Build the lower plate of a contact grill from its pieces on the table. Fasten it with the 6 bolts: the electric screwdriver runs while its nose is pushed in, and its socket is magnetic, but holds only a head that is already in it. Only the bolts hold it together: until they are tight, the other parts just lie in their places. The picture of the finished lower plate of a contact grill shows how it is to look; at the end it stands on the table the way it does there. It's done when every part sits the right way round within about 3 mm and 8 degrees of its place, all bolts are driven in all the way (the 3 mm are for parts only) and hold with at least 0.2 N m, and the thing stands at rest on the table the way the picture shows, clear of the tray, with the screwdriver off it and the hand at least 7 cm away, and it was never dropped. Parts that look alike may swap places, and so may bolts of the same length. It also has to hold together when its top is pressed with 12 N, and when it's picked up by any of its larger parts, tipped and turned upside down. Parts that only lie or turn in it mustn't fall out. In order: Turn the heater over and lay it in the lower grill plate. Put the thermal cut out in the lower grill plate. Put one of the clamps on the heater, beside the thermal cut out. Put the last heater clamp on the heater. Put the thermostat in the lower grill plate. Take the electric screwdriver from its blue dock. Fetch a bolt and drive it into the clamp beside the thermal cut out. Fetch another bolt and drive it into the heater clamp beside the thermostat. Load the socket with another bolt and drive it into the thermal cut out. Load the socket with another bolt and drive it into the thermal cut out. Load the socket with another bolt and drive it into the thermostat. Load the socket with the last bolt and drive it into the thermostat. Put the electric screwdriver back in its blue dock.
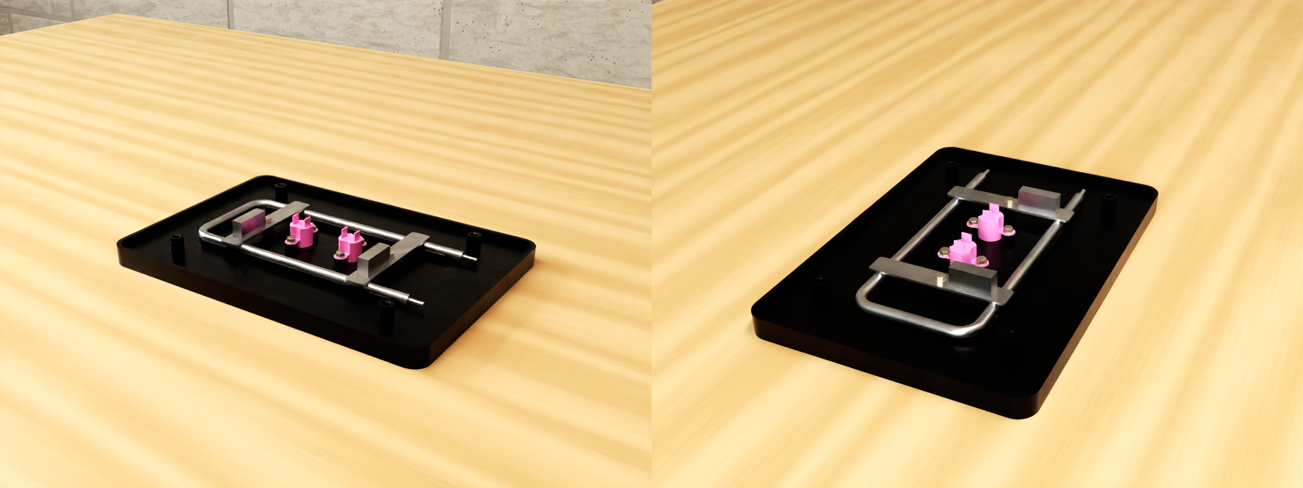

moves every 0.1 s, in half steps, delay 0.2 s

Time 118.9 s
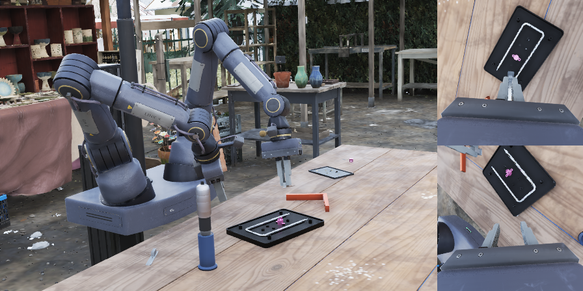C512 R490617620521590537510536407045e409529589 L540622648505596474407514534007e489512696

R413520444475492510500 L506522475515430514500
R415518444475494510500 L506522475516430512500
R417518445477494511500 L504526476515436508500
R418516447477492511500e477480538 L505530481513444505500
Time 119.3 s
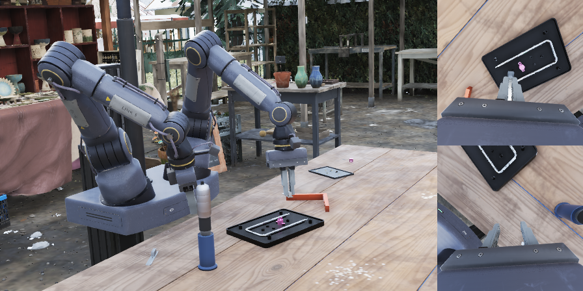C512 R469623606511597519514518402045e398519602 L541628641503599489403500476007e483526675

R428514456481494510500 L504534484509456504500
R444510466486496509500 L504532491505470503500
R464506477488496507500 L501530496504482501500
R477502486 L500528500502492500500
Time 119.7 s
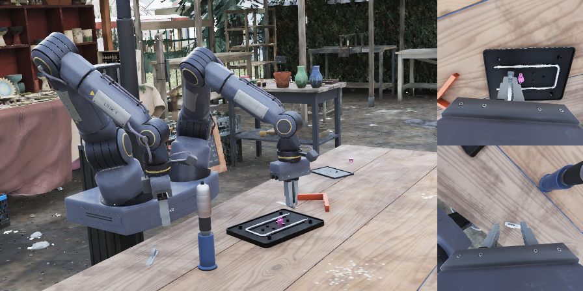C512 R454626597504600506517505402045e394516608 L542634637501600498418500443007e481534667

R489500495496500501500 L500518500
L500512502
hold
L499502504
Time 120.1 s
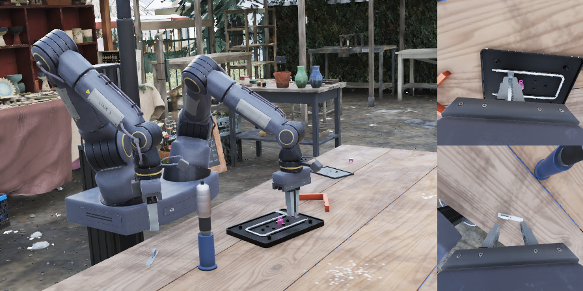C512 R448627593501600500518500402045e394515611 L542640636500600500423500437007e483539663

L500500502
hold
hold
hold
hold
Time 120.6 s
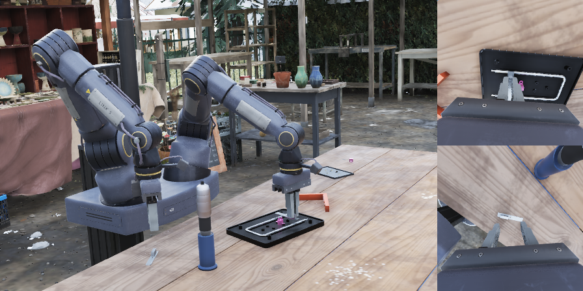C512 R448627593501600500518500402045e394515611 L542641636500600500422500437007e483539663

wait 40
L501502504
L503504505498498500500
L501508504
L500506502500500500500
hold
